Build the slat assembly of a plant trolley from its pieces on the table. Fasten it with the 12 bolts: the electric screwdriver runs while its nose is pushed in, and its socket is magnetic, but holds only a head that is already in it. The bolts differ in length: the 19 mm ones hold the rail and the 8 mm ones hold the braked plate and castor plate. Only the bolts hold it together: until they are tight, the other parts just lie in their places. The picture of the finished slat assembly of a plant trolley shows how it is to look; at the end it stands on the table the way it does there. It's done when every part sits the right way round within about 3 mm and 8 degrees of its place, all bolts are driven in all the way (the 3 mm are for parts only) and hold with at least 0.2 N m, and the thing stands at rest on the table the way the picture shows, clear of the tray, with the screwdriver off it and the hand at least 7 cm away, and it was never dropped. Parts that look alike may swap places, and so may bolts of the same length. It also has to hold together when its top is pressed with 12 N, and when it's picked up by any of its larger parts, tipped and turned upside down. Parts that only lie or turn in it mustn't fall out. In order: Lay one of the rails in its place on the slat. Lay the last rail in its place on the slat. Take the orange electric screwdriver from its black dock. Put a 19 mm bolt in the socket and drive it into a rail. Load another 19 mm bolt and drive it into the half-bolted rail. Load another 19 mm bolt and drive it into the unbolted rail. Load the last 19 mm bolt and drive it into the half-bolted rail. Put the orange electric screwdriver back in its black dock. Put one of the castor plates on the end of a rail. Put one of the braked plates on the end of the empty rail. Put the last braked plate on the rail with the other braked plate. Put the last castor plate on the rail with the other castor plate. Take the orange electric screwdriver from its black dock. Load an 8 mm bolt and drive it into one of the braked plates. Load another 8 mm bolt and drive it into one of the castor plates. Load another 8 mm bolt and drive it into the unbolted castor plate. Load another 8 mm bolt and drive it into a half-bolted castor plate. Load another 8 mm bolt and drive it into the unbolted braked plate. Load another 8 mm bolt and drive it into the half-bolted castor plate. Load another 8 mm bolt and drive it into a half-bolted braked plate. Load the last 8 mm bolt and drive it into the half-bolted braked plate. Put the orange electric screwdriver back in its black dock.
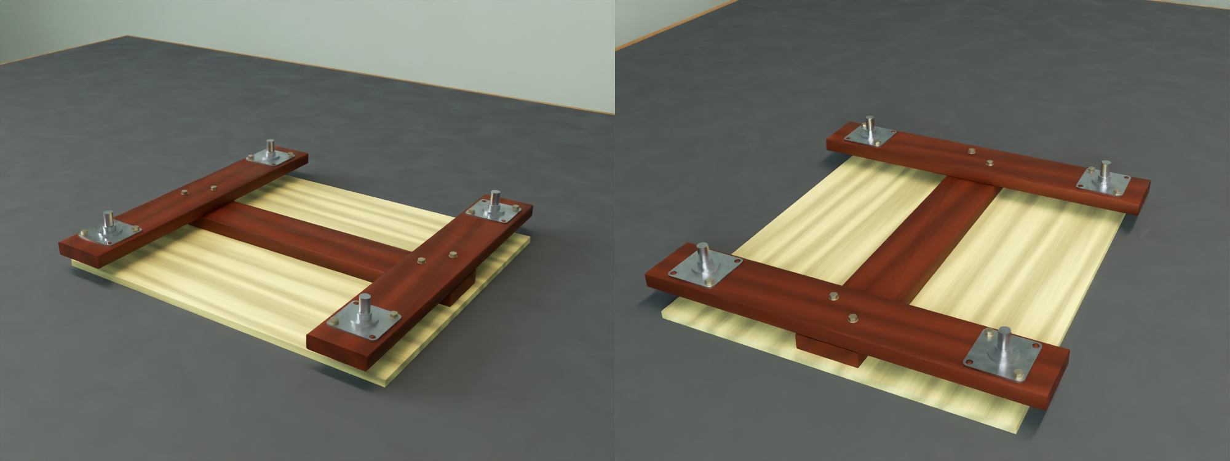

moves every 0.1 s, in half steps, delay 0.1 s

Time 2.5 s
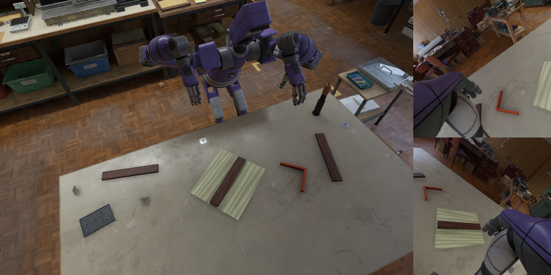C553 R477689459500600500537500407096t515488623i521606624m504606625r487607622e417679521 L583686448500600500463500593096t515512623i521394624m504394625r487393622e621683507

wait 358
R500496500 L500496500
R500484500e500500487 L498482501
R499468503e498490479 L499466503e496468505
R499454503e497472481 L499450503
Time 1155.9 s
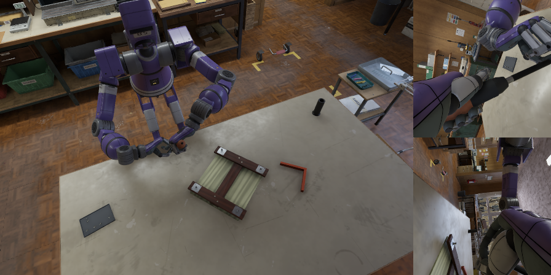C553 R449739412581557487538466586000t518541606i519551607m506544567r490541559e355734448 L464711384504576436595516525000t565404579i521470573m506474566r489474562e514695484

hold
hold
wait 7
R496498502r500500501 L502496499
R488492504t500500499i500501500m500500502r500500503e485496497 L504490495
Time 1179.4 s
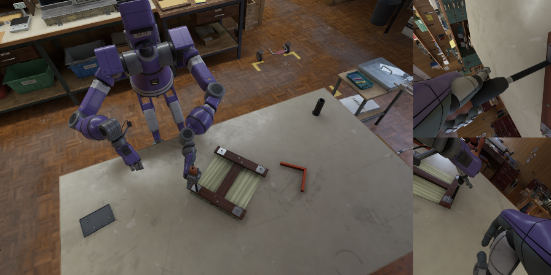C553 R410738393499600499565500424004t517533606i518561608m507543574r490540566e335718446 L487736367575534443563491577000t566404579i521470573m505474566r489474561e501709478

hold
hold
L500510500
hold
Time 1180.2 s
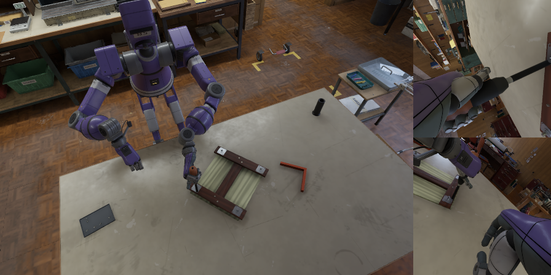C553 R410738393499600499565500424004t517533606i518561608m507543574r490540566e335718446 L487736367575534443563491577000t566404579i521470573m505474566r489475561e501709478

hold
hold
L500510500
hold
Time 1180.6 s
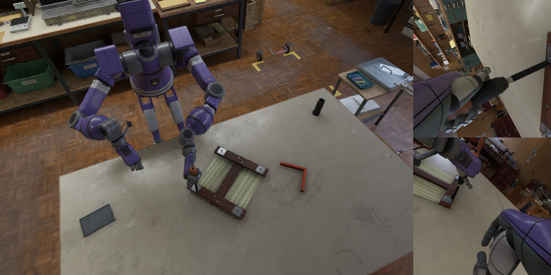C553 R410738393499600499565500424004t517533606i518561608m507543574r490540566e335718446 L487736367574535443563491577000t566404579i521470573m505474566r489475561e501709478

hold
hold
hold
hold
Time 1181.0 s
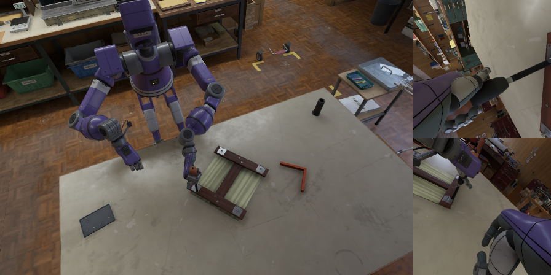C553 R410738393499600499565500424004t517533606i518561608m507543574r490540566e335718446 L487737367575535443563491577000t566404579i521470573m505474566r489475561e501709478

hold
hold
hold
hold
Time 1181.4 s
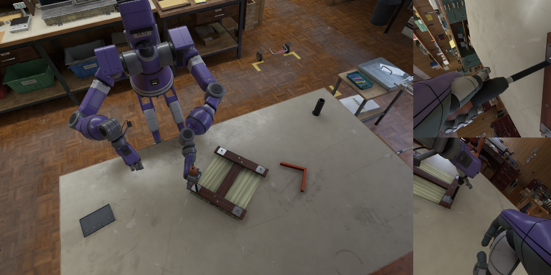C553 R410738393499600499565500424004t517533606i518561608m507543574r490540566e335718446 L487737367575535443563491577000t566404579i521470573m505474566r489475561e501709478

L500510500
hold
hold
L500510500
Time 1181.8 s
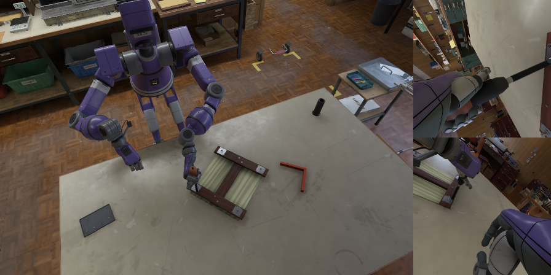C553 R410738393499600499565500424004t517533606i518561608m507543574r490540566e335718446 L487737367575534443563491577000t566404579i521470573m505474566r489475561e501709478

hold
L500510500r500497495
Li500500496
Lm500497495
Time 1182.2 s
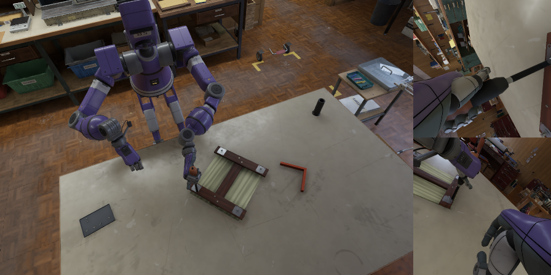C553 R410738393499600499565500424004t517533606i518561608m507543574r490540566e335718446 L486737367575535443563491577000t565404579i521470573m505474565r489475560e501709478

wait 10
L500508500
L500504500
L500502500
L500502500
L500502500
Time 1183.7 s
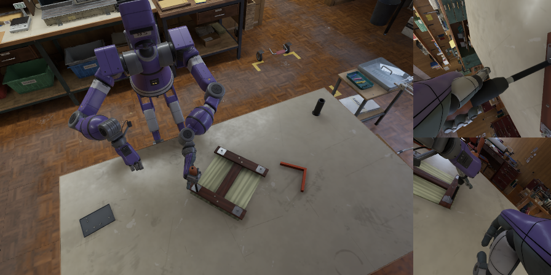C553 R410738392499600499565500424004t517533606i518561608m507543574r490540566e335718446 L486736367575534443563491577000t565404579i521470573m505474565r489475560e501709478

hold
hold
hold
hold
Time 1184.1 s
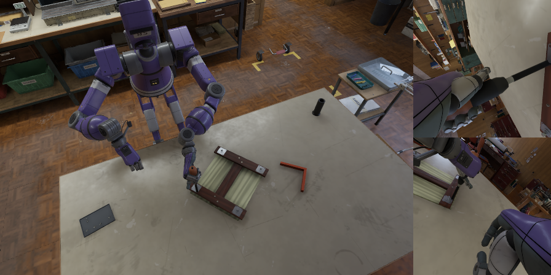C553 R410738392499600499565500424004t517533606i518561608m507543574r490540566e335718446 L486736367575534443563491577000t565404579i521470573m505474565r489475560e501709478

hold
hold
hold
hold
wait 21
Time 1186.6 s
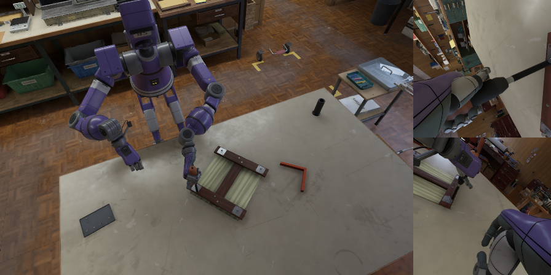C553 R410738392499600499565500424004t517533606i518561608m507543574r490540566e335718446 L486736367575534443563491577000t565404579i521470573m505474565r489475560e501709478

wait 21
L500502500
L500500500
hold
L502500499
hold
L502498499
hold
L500496500
hold
hold
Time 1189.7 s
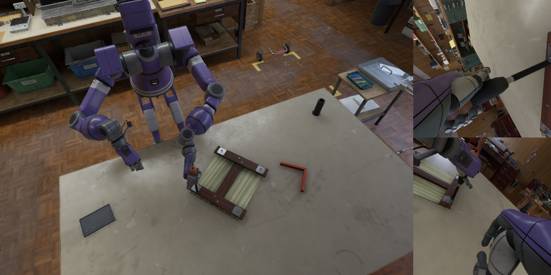C553 R410738392499600499565500424004t517533606i518561608m507543574r490540566e335718446 L487736367575534443563491577000t566404579i521470573m505474565r489475560e501709478

L502494499
hold
L502492499
L498494501
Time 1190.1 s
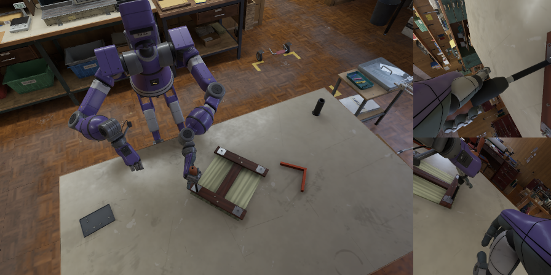C553 R410738392499600499565500424004t517533606i518561608m507543574r490540566e335718446 L487736367575534443563491577000t566404579i521470573m506474565r489475560e501709478

L498494501
L498494501
hold
hold
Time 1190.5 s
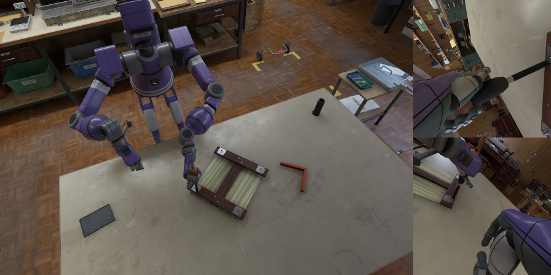C553 R410738392499600499565500424004t517533606i518561608m507543574r490540566e335718446 L487735367575533443563491577000t566404579i521470573m506474565r489475560e501709478

hold
L500496500
L500494500
hold
L499496503
L499496503
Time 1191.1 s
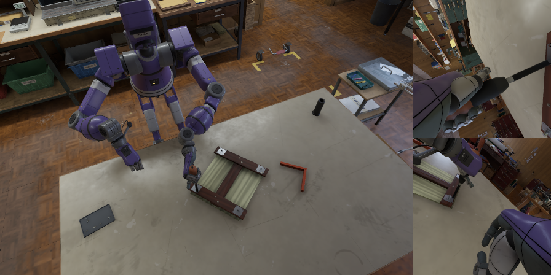C553 R410738392499600499565500424004t517533606i518561608m507543574r490540566e335718446 L487735367575533443563491577000t566404579i521470573m506474565r489475560e501709478

hold
hold
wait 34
L499500503
hold
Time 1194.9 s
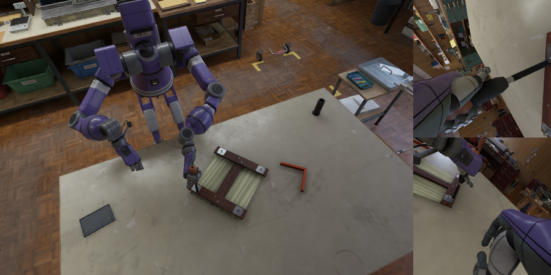C553 R410738392499600499565500424004t517533606i518561608m507543574r490540566e335718446 L487735367575533443563491577000t566404579i521470573m506474565r489475560e501709478

L500500500
L500500500
L498504501
L498504501
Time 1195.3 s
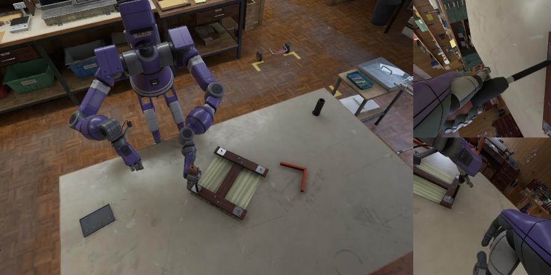C553 R410738392499600499565500424004t517533606i518561608m507543574r490540566e335718446 L487735367575533443563491577000t566404579i521470573m505474565r489475560e501709478

hold
L500502500
hold
hold
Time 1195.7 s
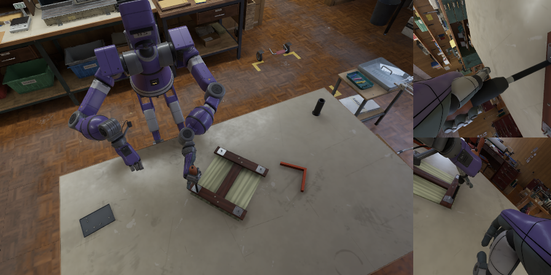C553 R410738392499600499565500424004t517533606i518561608m507543574r490540566e335718446 L487735367575533443563491577000t566404579i521470573m505474565r489475560e501709478

hold
hold
hold
hold
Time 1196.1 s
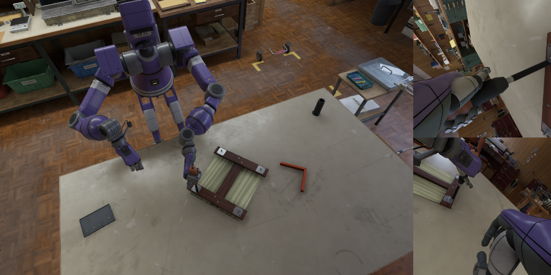C553 R410738392499600499565500424004t517533606i518561608m507543574r490540566e335718446 L487736367575534443563491577000t566404579i521470573m505474565r489475560e501709478

hold
hold
hold
hold
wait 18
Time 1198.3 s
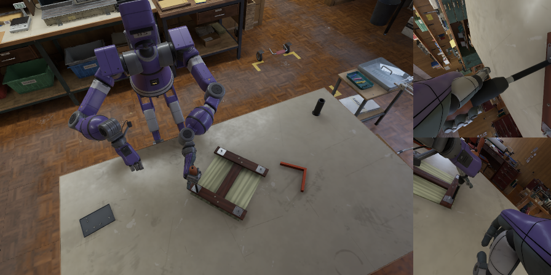C553 R410738392499600499565500424004t517533606i518561608m507543574r490540566e335718446 L487736367575533443563491577000t566404579i521470573m505474565r489475560e501709478

hold
hold
hold
hold
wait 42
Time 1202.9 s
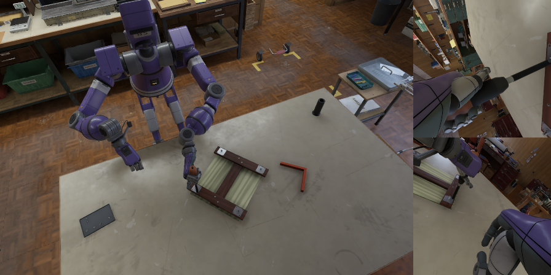C553 R410738392499600499565500424004t517533606i518561608m507543574r490540566e335718446 L487736367575533443563491577000t566404579i521470573m505474565r489475560e501709478

hold
hold
hold
hold
hold
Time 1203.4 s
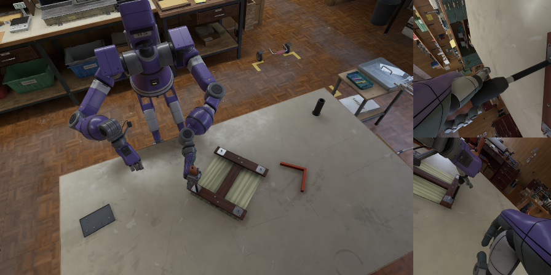C553 R410738392499600499565500424004t517533606i518561608m507543574r490540566e335718446 L487736367575533443563491577000t566404579i521470573m505474565r489475560e501709478

hold
hold
hold
hold
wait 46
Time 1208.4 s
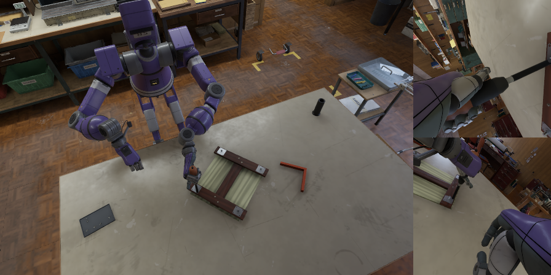C553 R410738392499600499565500424004t517533606i518561608m507543574r490540566e335718446 L487736367575533443563491577000t566404579i521470573m505474565r489475560e501709478

hold
hold
hold
hold
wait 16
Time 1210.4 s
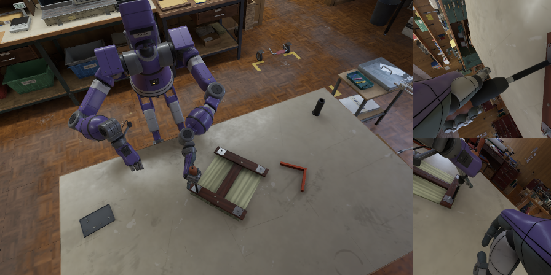C553 R410738392499600499565500424004t517533606i518561608m507543574r490540566e335718446 L487736367575533443563491577000t566404579i521470573m505474565r489475560e501709478

hold
hold
hold
hold
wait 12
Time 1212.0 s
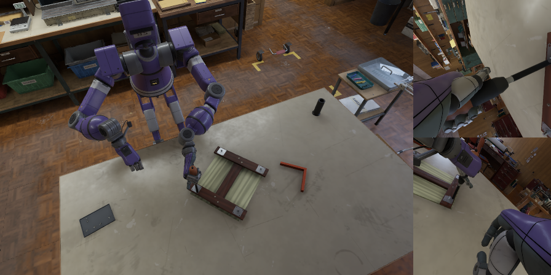C553 R410738392499600499565500424004t517533606i518561608m507543574r490540566e335718446 L487736367575533443563491577000t566404579i521470573m505474565r489475560e501709478

hold
hold
hold
hold
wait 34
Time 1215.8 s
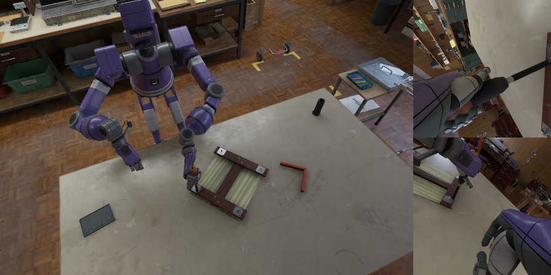C553 R410738392499600499565500424004t517533606i518561608m507543574r490540566e335718446 L487736367575533443563491577000t566404579i521470573m505474565r489475560e501709478

hold
hold
hold
hold
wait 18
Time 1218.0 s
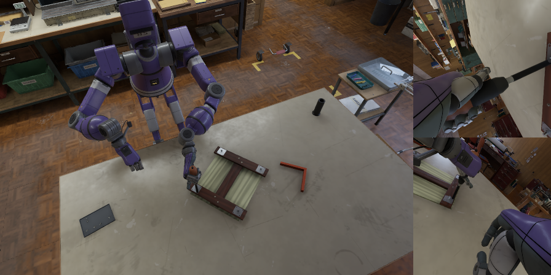C553 R410738392499600499565500424004t517533606i518561608m507543574r490540566e335718446 L487736367575533443563491577000t566404579i521470573m505474565r489475560e501709478

L499498498
hold
L497498499
hold
L500496500
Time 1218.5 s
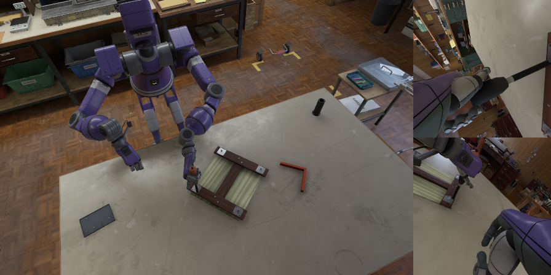C553 R410738392499600499565500424004t517533606i518561608m507543574r490540566e335718446 L486736367575533443563491577000t566404579i521470573m505474565r489475560e501709478

L500496500
L500496500501500502500
hold
hold
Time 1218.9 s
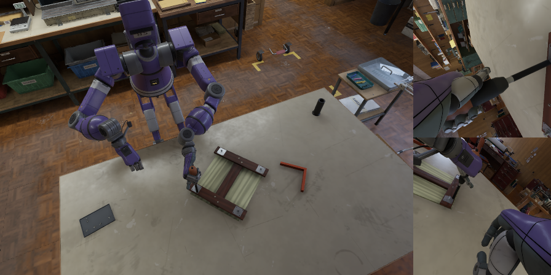C553 R410738392499600499565500424004t517533606i518561608m507543574r490540566e335718446 L486735367575534443563491577000t566404579i521470573m505474565r489475560e501709478

hold
hold
L498496501
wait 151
L500496500
L500488500
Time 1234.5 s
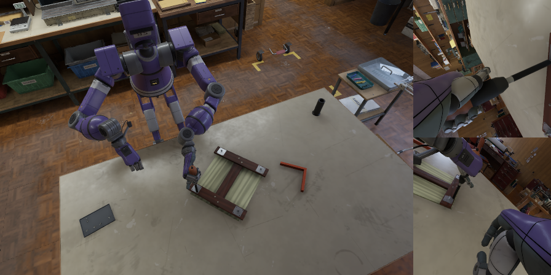C553 R410738392499600499565500424004t517533606i518561608m507543574r490540566e335718446 L486735367575534443563491577000t566404579i521470573m505474565r489475560e501709478

L498478501
L499462503
L502444504
L506428515
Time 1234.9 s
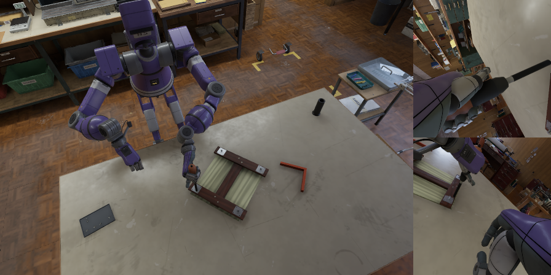C553 R410738392499600499565500424004t517533606i518561608m507543574r490540566e335718446 L486730367575534443563491577000t566404579i521470573m505474565r489475560e502707477

L510424531501502502500e540460515
L517434554500506500500
L526446575500506500500
L532458587501506502500
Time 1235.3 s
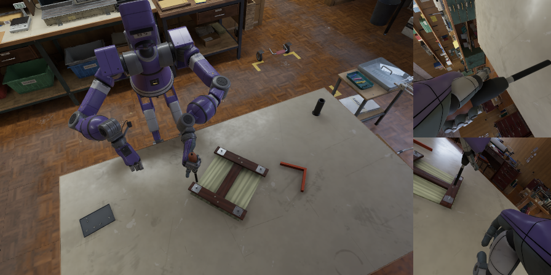C553 R410738392499600499565500424004t517533606i518561608m507543574r490540566e335719446 L488716373573533441565491576000t566404579i521470573m505474565r489475560e510700481

L532468587501506502500
L532476587501506502500
L528480583501506502500e553482571
L526480575502506499500
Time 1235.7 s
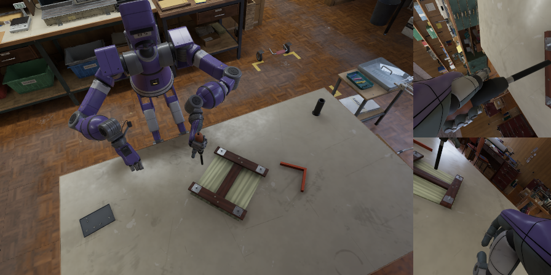C553 R410738392499600499565500424004t517533606i518561608m507543574r490540566e335718446 L495708392570533437569492572000t566404579i521470573m505474565r489475560e524698496

L522482563502504499500
L519484549501502502500
L512488536501502502500
L509490525
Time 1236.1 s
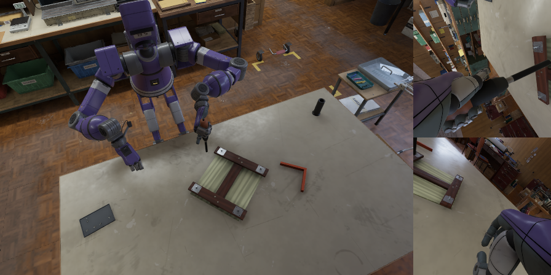C553 R410738392499600499565500424004t517533606i518561608m507543574r490540566e335719446 L499704405568533435571491570000t566404579i521470573m505474565r489475560e532694508

L503492514
L501496506
hold
hold
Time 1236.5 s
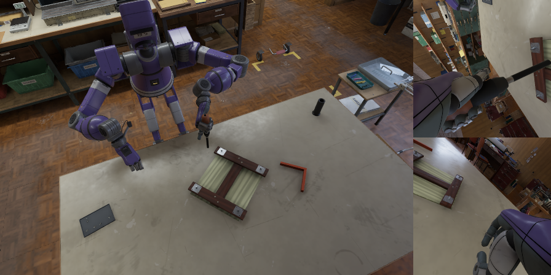C553 R410738392499600499565500424004t517533606i518561608m507543574r490540566e335719446 L500703409567533434572491569000t566404579i521470573m505474565r489475560e533693512

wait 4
B502499500
B508493500
B516484500
B523477500
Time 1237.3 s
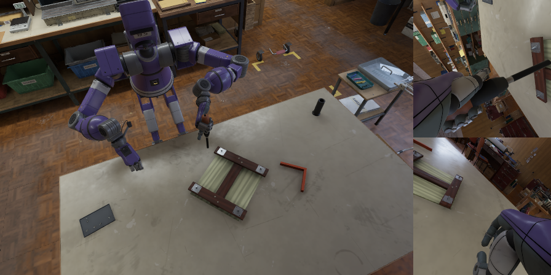C553 R410737391499600499565500424004t517533606i518561608m507543574r490540566e334719444 L500703408567533434572492569000t566404579i521470573m505474565r489475560e533693510

B525475500
B521480500
B513488500
hold
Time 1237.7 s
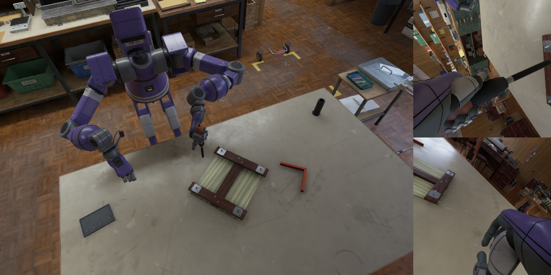C553 R403738378499600500565500424004t517533606i518561608m507543574r490540566e329719432 L494703394568533434572491569000t566404579i521470573m505474565r489475560e527693498

hold
hold
hold
L499500498
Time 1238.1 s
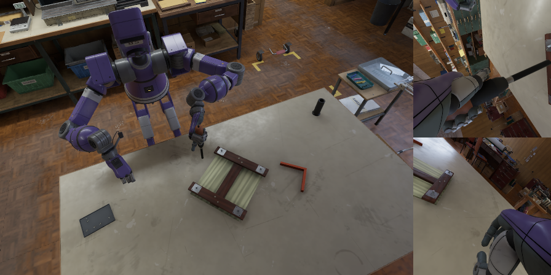C553 R403738377499600499565500424004t517533606i518561608m507543574r490540566e328719431 L494703394568533434572491569000t566404579i521470573m505474565r489475560e527693497

hold
hold
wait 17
R497502499
R493506495
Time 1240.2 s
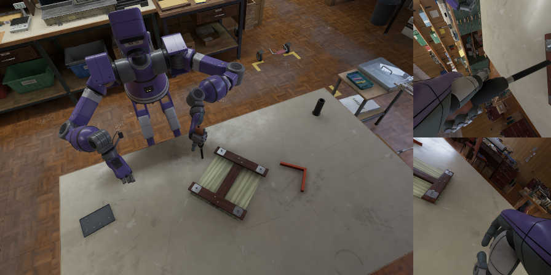C553 R403738377499600499565500424004t517533606i518561608m507543574r490540566e328719431 L494703394568533434572491569000t566404579i521470573m505474565r489475560e527693497

R484514486502502499500
R471526475501504497500
R455538462503506496500
R441550452504508495500
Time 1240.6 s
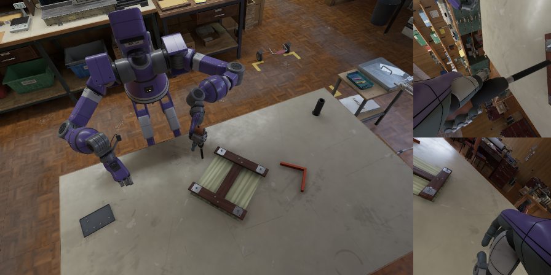C553 R400741374499600500564500423004t517533606i518561608m507543574r490540566e326719432 L494703394567533434572491569000t566404579i521470573m505474565r489475560e527693497

R434556447504510495500
R428560441502512495500
R426556437503512494500
R424540436503512494500
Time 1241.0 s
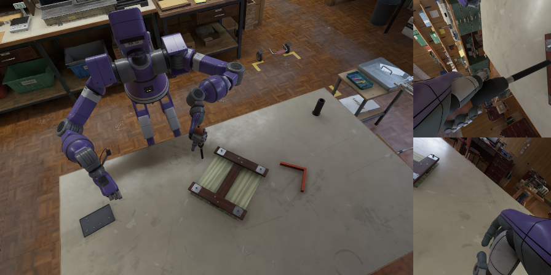C553 R388751365503600503560501420004t517533606i518561608m507543574r490540566e322720436 L494703394567533434572491569000t566404579i521470573m505474565r489475560e527693497

R426528437502510495500
R439530448501508497500
R454538461501506497500
R473544474
